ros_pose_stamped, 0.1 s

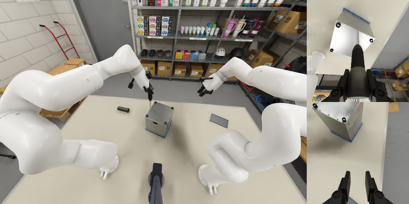R 537 -288 1058, -9 50 -86, 99 17 0, 30. L 422 88 1144, 7 -43 -90, 99 14 1, 34. Camera -81 9 1568, 68 8 -73, 11 -99 0
right_pose: {position: {x: 0.5367, y: -0.2878, z: 1.0578}, orientation: {x: -0.623, y: -0.737, z: -0.168, w: 0.200}}
right_gripper: {position: 0.0300}
left_pose: {position: {x: 0.4224, y: 0.0878, z: 1.1436}, orientation: {x: 0.640, y: 0.735, z: -0.145, w: 0.172}}
left_gripper: {position: 0.0337}

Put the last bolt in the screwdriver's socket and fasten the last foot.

right_pose: {position: {x: 0.5367, y: -0.2878, z: 1.0579}, orientation: {x: -0.623, y: -0.737, z: -0.168, w: 0.201}}
left_pose: {position: {x: 0.4227, y: 0.0871, z: 1.1397}, orientation: {x: 0.640, y: 0.734, z: -0.145, w: 0.172}}
left_gripper: {position: 0.0198}
